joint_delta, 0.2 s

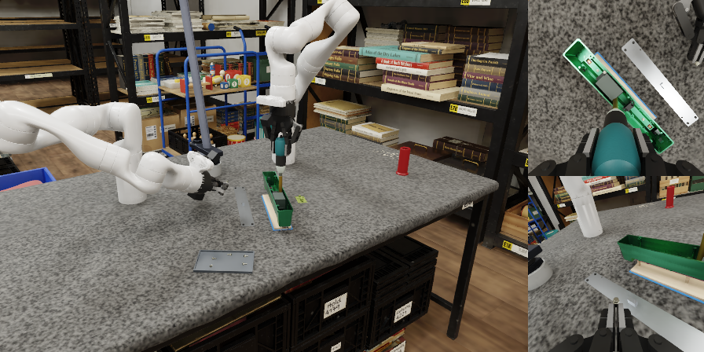R joints -51 81 -65 119 12 39 88, 325 -135 96, -32 85 -42, 94 25 -21, 2. L joints 6 45 -66 83 41 79 -3, 433 13 222, -1 0 -100, -94 -34 0, 37. Camera 1412 -773 628, -75 55 -37, 59 81 1

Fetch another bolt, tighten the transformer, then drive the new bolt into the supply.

R500500500500500500500498 L549436638505403444369490
